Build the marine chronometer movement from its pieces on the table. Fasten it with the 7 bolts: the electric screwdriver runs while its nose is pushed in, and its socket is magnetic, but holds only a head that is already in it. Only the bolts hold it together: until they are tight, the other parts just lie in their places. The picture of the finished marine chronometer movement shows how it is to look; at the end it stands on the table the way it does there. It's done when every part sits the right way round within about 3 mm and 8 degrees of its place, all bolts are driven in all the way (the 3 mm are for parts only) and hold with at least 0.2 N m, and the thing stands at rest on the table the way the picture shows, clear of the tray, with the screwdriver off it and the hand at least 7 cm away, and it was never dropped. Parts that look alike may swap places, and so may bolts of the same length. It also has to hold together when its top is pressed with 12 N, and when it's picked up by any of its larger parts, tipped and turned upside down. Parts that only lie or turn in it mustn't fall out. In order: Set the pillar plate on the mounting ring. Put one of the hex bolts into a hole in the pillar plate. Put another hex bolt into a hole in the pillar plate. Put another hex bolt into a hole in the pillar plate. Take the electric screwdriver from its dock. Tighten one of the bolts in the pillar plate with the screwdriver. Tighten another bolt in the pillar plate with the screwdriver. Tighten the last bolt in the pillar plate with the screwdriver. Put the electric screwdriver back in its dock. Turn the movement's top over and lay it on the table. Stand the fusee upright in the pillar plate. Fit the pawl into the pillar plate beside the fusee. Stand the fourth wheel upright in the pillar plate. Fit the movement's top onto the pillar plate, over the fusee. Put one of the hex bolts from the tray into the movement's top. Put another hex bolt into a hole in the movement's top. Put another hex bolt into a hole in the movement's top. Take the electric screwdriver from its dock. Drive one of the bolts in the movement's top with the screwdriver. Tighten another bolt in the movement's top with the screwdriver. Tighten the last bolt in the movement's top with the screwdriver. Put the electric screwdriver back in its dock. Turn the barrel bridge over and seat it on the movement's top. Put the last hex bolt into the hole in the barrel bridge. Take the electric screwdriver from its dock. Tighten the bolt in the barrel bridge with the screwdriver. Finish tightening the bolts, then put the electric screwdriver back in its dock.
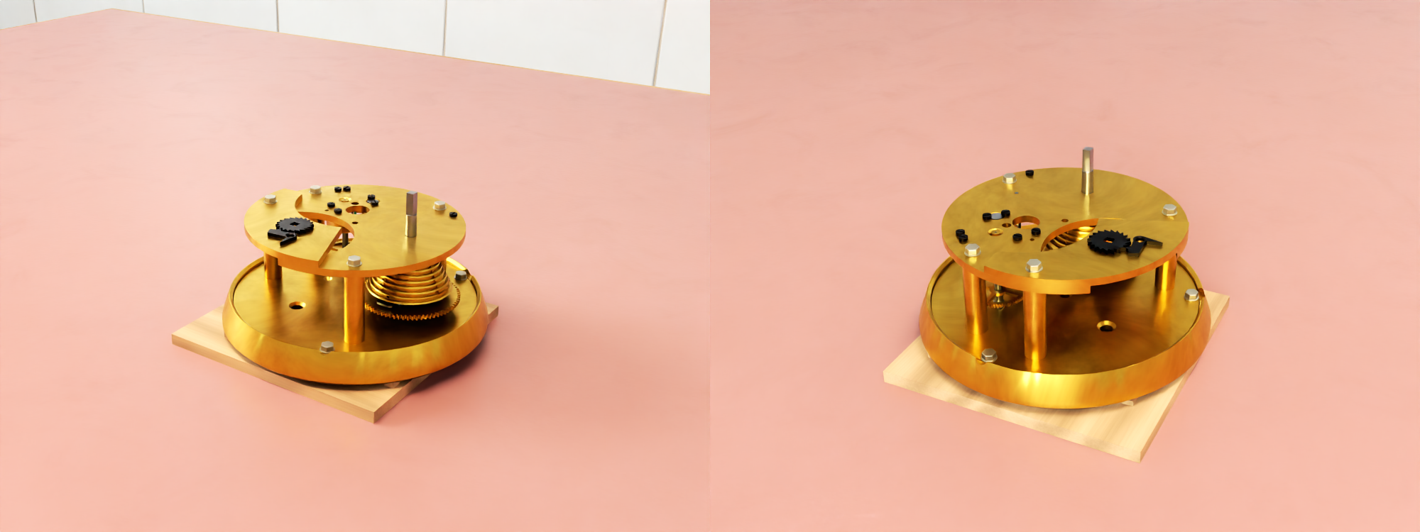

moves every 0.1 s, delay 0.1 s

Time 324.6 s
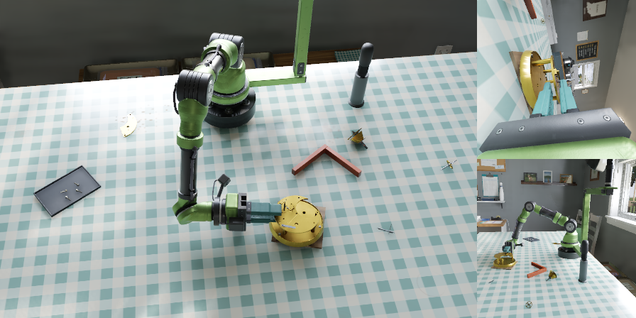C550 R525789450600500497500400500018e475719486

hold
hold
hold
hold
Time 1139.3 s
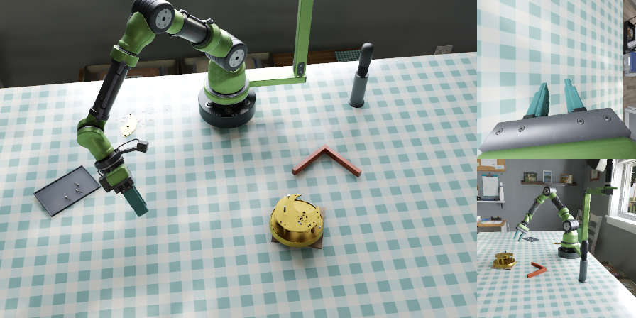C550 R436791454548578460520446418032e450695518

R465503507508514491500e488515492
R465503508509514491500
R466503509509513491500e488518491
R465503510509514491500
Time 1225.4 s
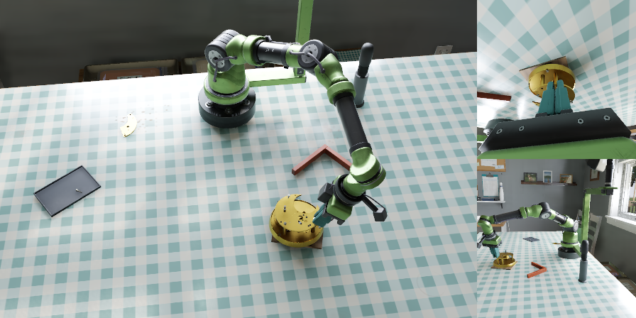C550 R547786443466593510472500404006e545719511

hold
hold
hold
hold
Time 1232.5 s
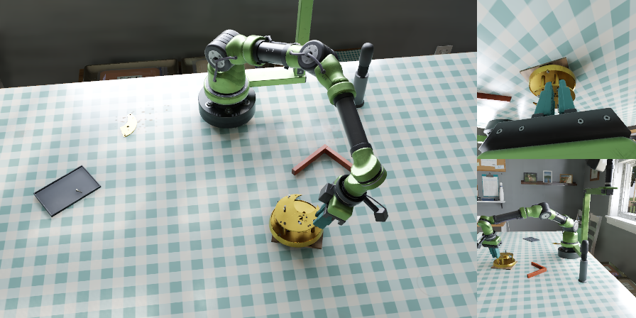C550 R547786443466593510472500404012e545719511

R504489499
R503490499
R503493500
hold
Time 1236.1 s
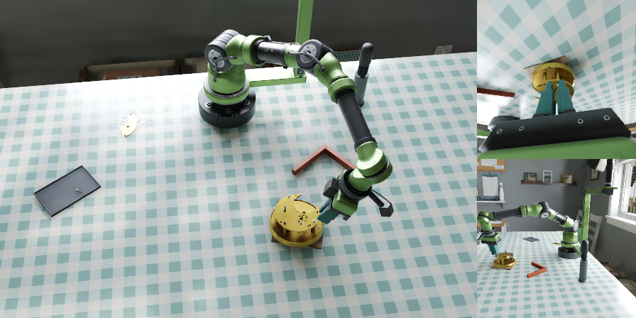C550 R549781443466593510471500404011e544719510

R500500500500500500497
hold
hold
R500500500500500500496
hold
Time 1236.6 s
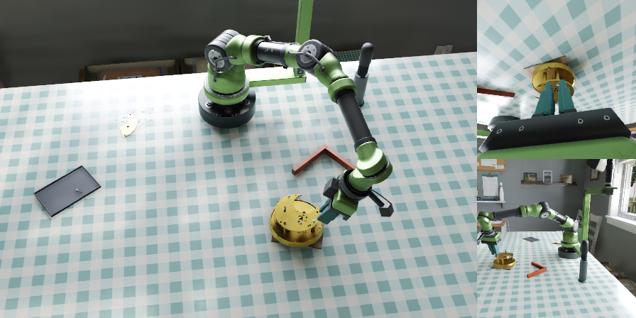C550 R549781443466593510471500404012e544719510

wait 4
R500500500500500500504
hold
hold
hold
R500500500500500500497
hold
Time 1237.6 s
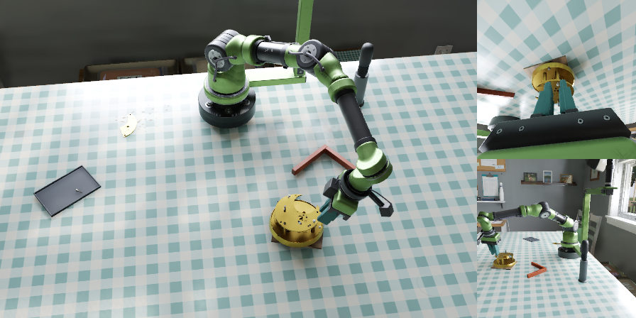C550 R549781443466593510471500404016e544719510

hold
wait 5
R500500500500500500505
hold
hold
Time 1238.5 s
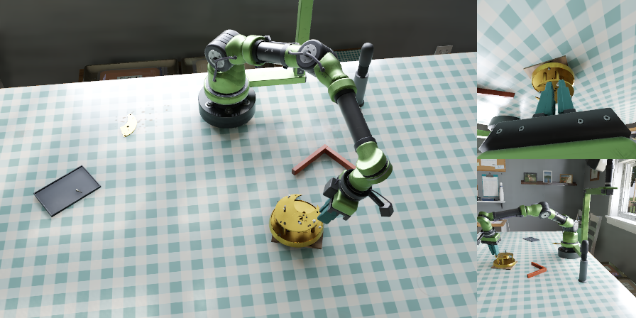C550 R549781443466593510471500404011e544719510

R500500500500500500497
hold
hold
R500500500500500500509
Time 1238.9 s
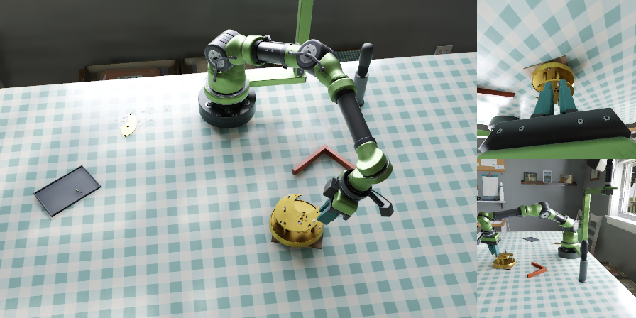C550 R549781443466593510471500404012e544719510

hold
hold
hold
R500500500500500500497
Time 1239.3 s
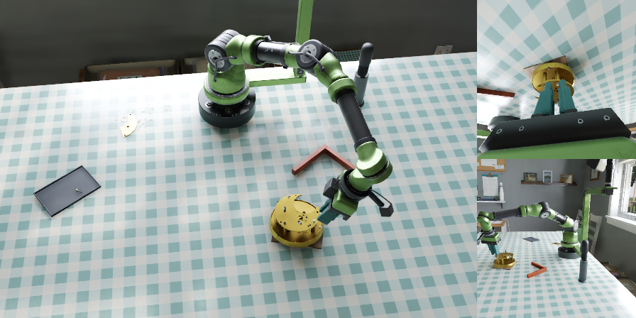C550 R549781443466593510471500404015e544719510

hold
hold
R500500500500500500496
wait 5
R500500500500500500505
hold
hold
hold
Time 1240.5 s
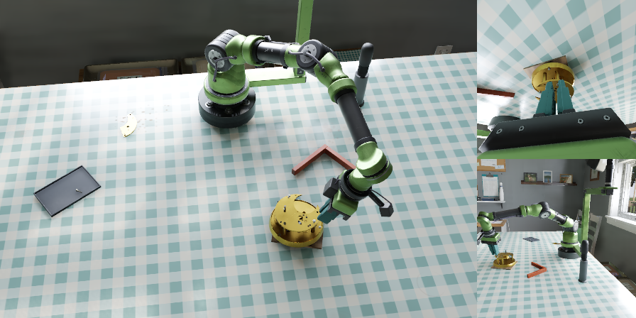C550 R549781443466593510471500404011e544719510

R500500500500500500505
R500500500500500500497
hold
hold
R500500500500500500509
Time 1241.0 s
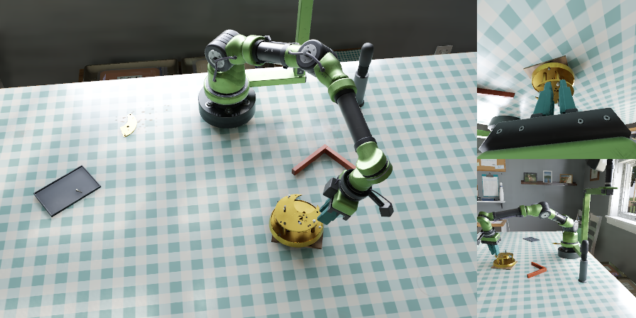C550 R549781443466593510471500404013e544719510

hold
hold
R500500500500500500497
hold
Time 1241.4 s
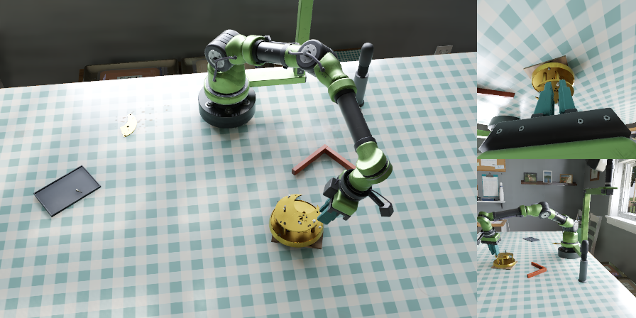C550 R549781443466593510471500404015e544719510

hold
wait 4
R500500500500500500504
hold
hold
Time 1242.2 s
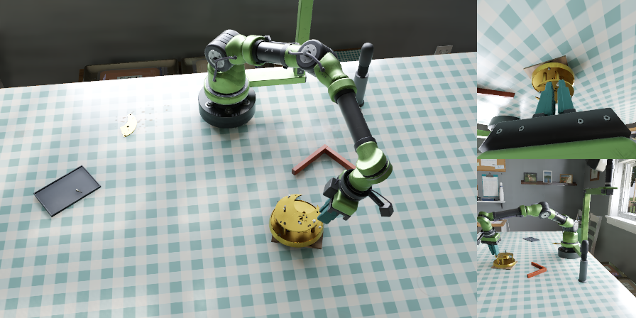C550 R549781443466593510471500404015e544719510

R500500500500500500497
hold
hold
R500500500500500500509
hold
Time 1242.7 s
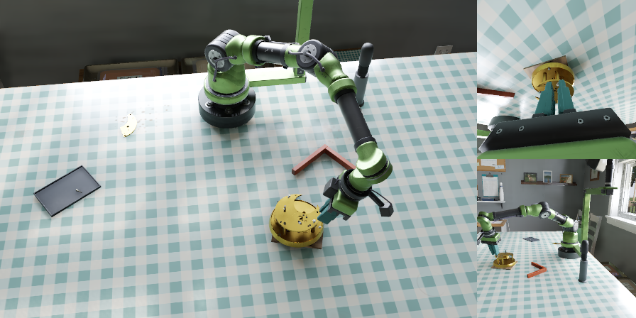C550 R549781443466593510471500404012e544719510

hold
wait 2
R500500500500500500497
hold
hold
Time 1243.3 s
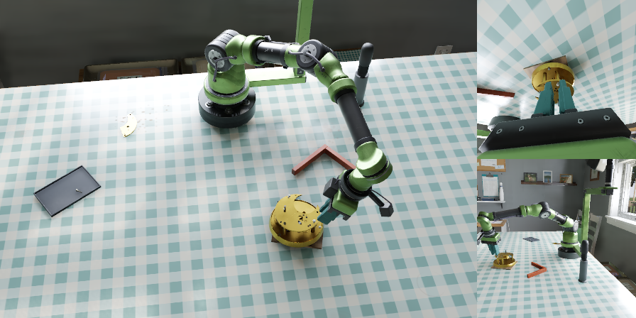C550 R549781443466593510471500404015e544719510

R500500500500500500509
hold
hold
hold
hold
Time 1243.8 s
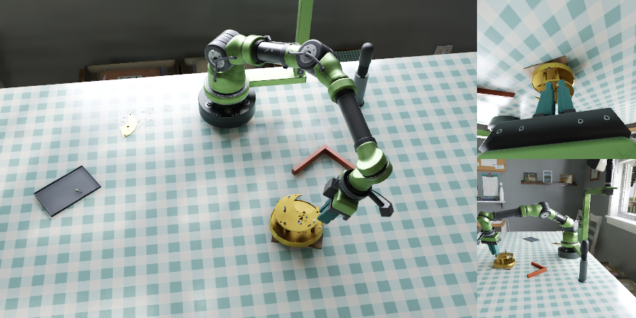C550 R549781443466593510471500404014e544719510

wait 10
R501498501501498500500
R503496502502496499540
R505493505503494498540
R506489509504491497540
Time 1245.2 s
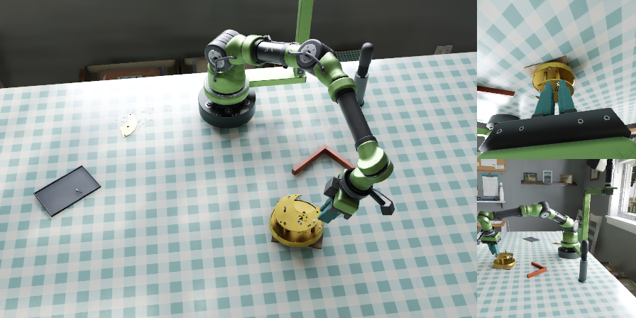C550 R550780443466593510474501403014e544718510

R509485512506487497538
R511484514507484496500e500490508
R511484515507484495500
R510485515507484495500
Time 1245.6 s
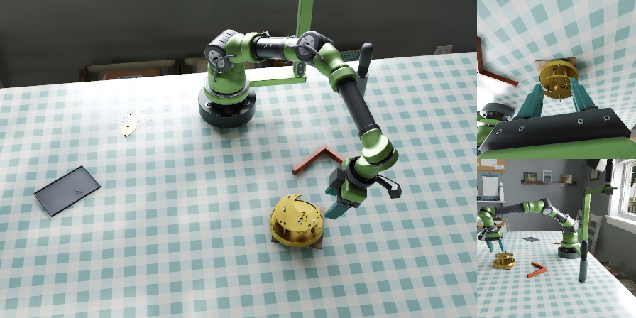C550 R554774449469594512496512401054e544712515

R510487515507483495500
R511488515507483495500
R511488515507484495500
R510489516507484495500
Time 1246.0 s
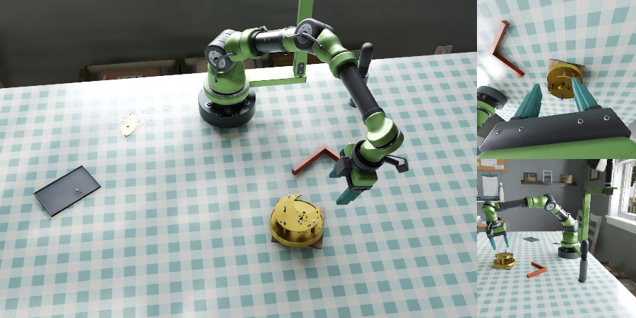C550 R558768455473595515522521405060e542706518

R510490516507483495500
R509490516506483495500
R510491516506484494500
R509491516506483494500
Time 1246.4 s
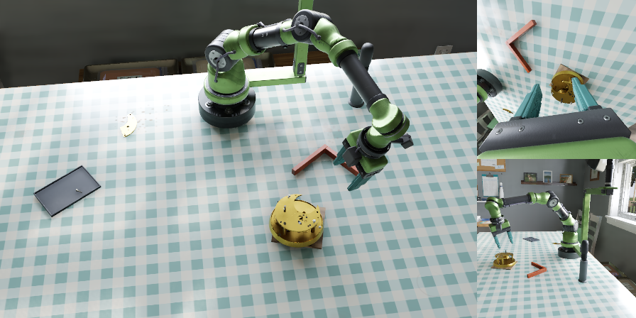C550 R563763462477596518547527416060e540701521

R508491515506483494500
R509491516506484494500
R509492516505484494500
R509492516505483494500
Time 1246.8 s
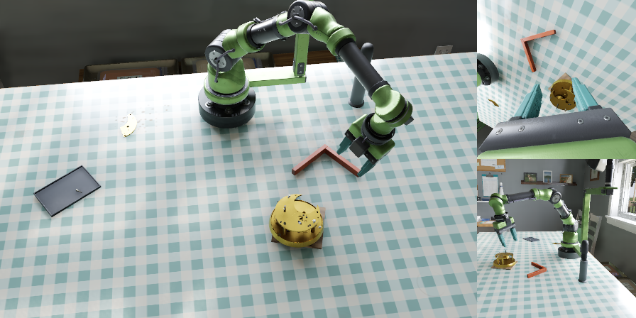C550 R566760468480596520567529431060e538698523

R508493516505483494500
R508493516505483494500
R508493516505483493500
R508493516505484493500
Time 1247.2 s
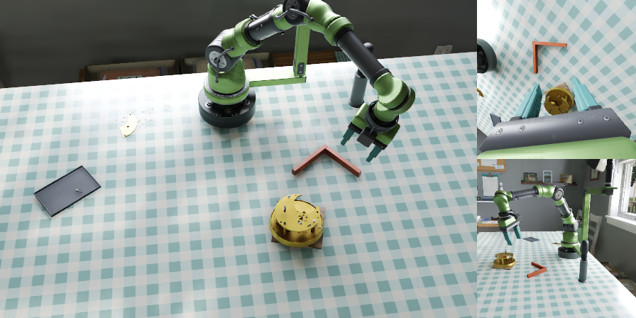C550 R570757475483596523584526453060e535694526

R507493517505484493500e490491503
R507494517504483493500
R506494516504483493500
R506494517504483493500
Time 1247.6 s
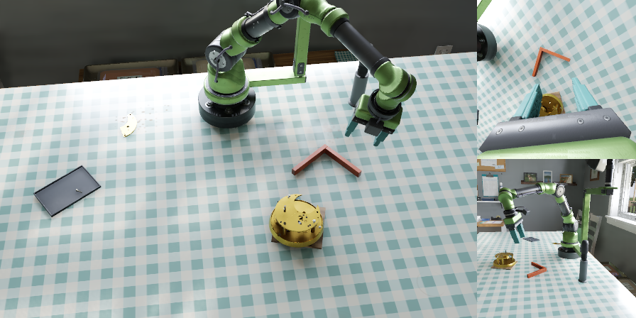C550 R573754483488596526596518478060e532690528

R506494517504484493500
R507494517503484493500
R506495517503484493500
R505495517504483492500
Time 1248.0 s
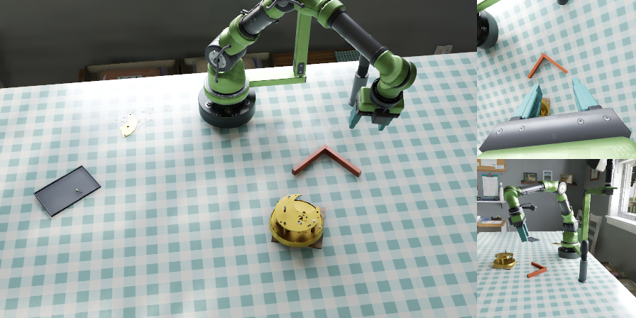C550 R576751490491596528600508503060e528687531

R505495516503483492500
R505496516503483492500
R506496517503484492500
R505496516503484492500
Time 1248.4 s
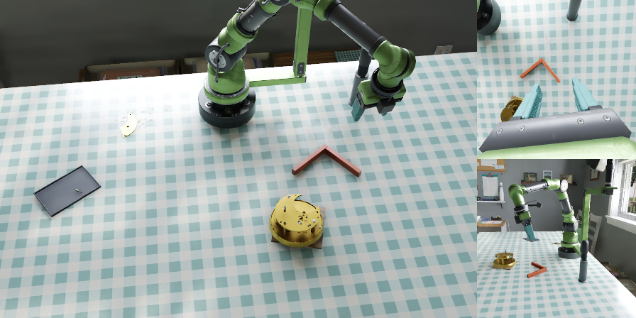C550 R578749498495595531595494532060e524684534

R505496516502483492500
R505497517502483492500
R505497517502484492500
R504496516502484491500
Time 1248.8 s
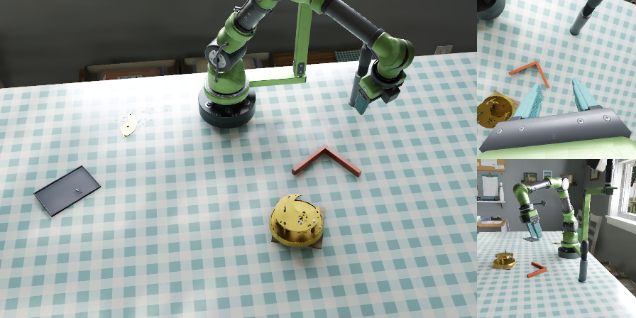C550 R580747506499594534582482554060e521681536

R504496516502484491500
R504496517502484491500
R504498517501484492500
R504498516501484491500
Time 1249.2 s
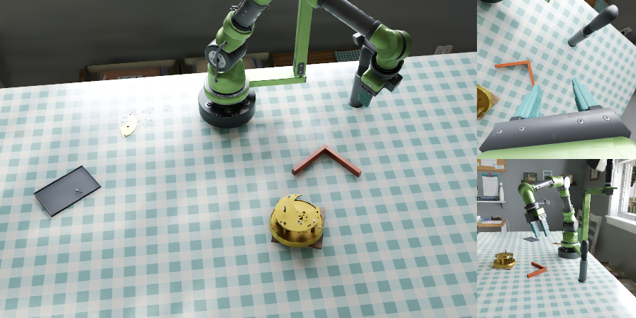C550 R582746512502593536566471570060e519680537

R503498516501484491500
R503497517501484491500
R503497517501484491500
R502498517501484491500
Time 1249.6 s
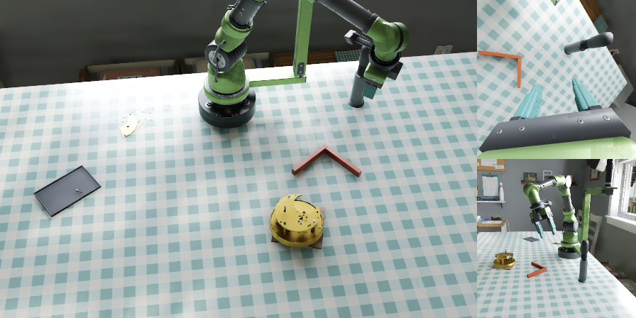C550 R583745519506592538542463583060e516678540

R502499516500484490500
R502499517500484490500
R502499516500484490500
R502500516500484490500
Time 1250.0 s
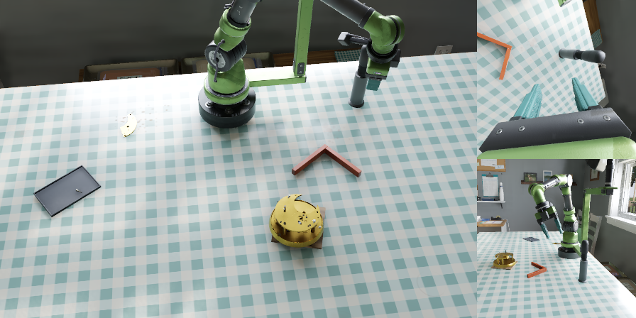C550 R584744527509591541515458590060e513677542

R501500516500484491500
R501500516499484490500
R501501516499485490500
R501501516500485490500
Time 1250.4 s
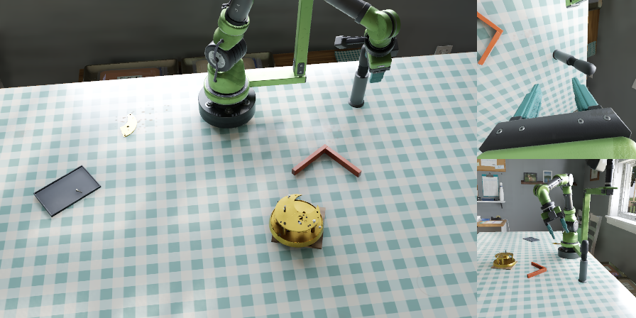C550 R585744534513589543486458590060e510675544

R501501515500485490500
R500501515499485490500
R500501514498485489500
R500501515498484489500
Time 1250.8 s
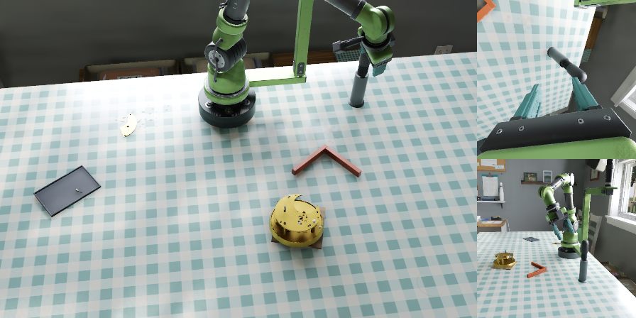C550 R585745541516587546460463584060e507675546

R500502515499485489500
R500503515499485489500
R500504516498485489500
R500505516498485489500
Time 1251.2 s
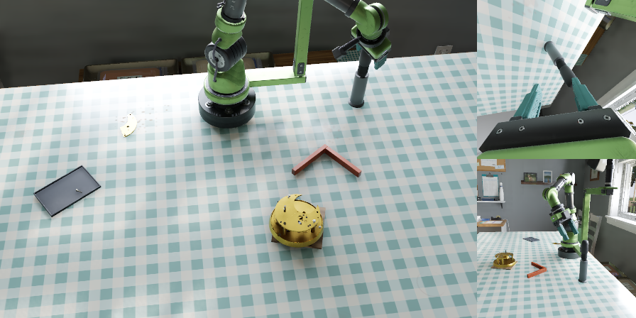C550 R585746548520585548434476571060e504674548

R499506516498485489500
R499508515498486489500
R499509513498487490500
R499508511498488491500
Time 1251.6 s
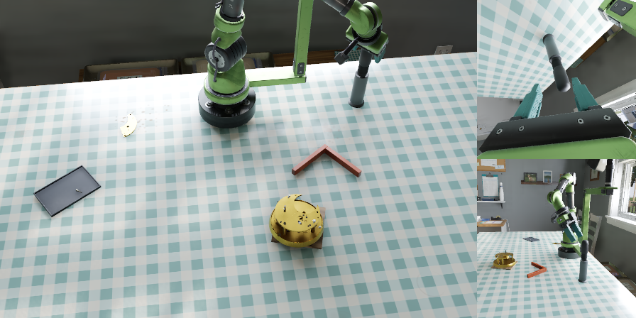C550 R585749554523583550418489557060e503673549

R499506509498491493500
R499504506499495495500
R500502503499497498500
hold
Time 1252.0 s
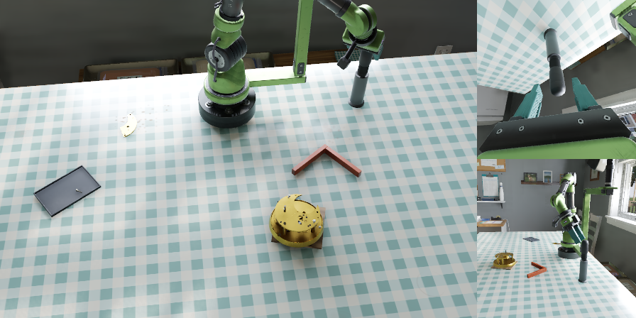C550 R584752558525582552411500545060e502673550

R500500500500500500500
hold
hold
hold
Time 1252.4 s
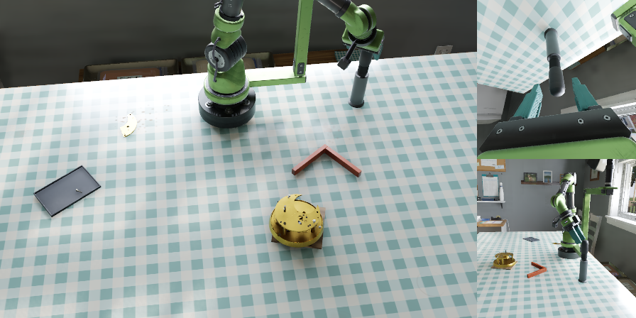C550 R584752558525582551410500544060e502673550

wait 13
R500501501
R501503502
R502506503
R502508504
R502509505
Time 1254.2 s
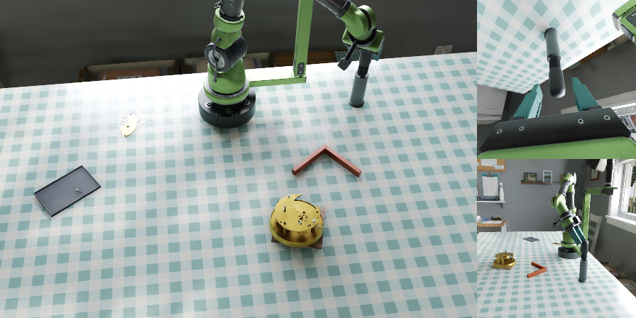C550 R585754559525582551410500544060e503673550

R503510506
R503510507
R502510507
R502509506
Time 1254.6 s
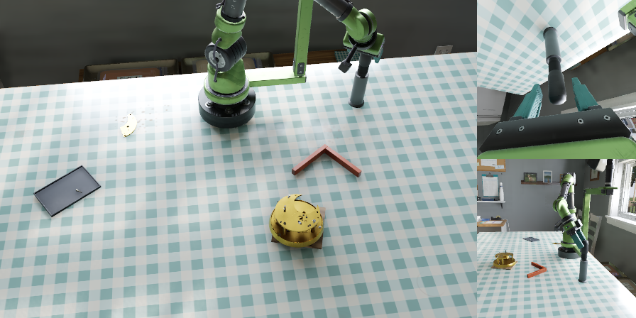C550 R586757562525582551410500544060e505674549

R503509505
R503509505
R503508506
R503508506
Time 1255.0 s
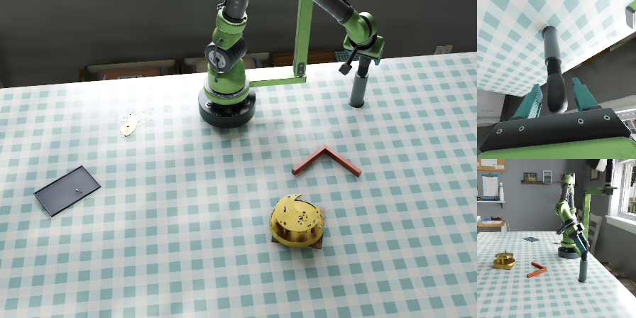C550 R587761564525582551410500544060e507674548

R502507505
R502506503
R501504502
R501502501
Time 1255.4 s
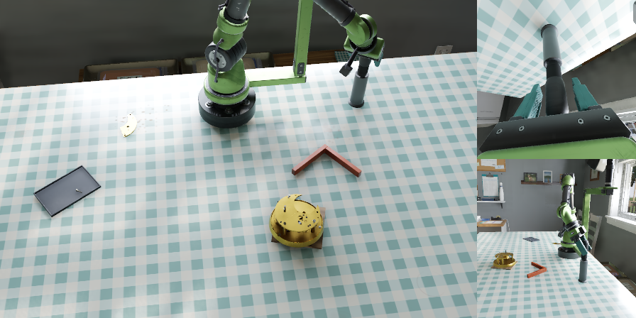C550 R588765566525582551410500544060e510675547

hold
hold
R500500500500500500460
R500500500500500500460
R500500500500500500460
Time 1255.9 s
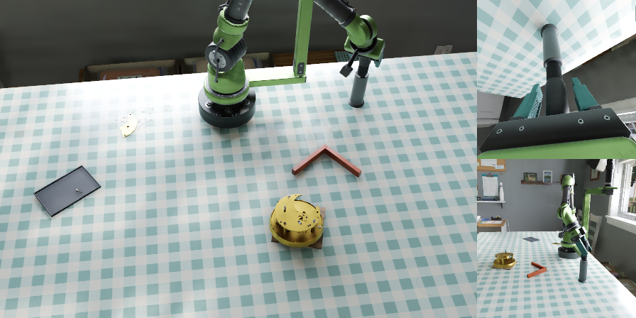C550 R589765567525582551410500544060e510675547

hold
R500500500500500500460
R500500500500500500490
R500500500500500500490
R500500500500500500490
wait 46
R500498500
R500494500
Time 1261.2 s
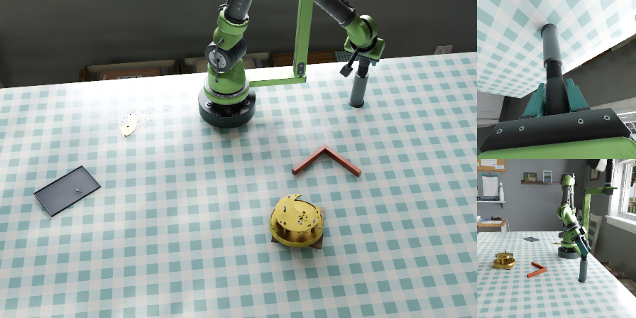C550 R589765567525582551410500544039e510675547

R501486499
R501477499
R500470499
R499465500
